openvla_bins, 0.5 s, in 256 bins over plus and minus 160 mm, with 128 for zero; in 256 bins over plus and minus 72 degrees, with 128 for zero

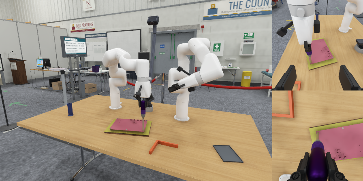R 46 85 1059, 1 98 21, -93 -7 35, 31. L 226 -15 999, -80 34 49, 45 -21 87, 80. Camera 547, -1 -97 -23

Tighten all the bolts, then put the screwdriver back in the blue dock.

130 127 128 128 128 128 0 128 128 128 128 128 128 230
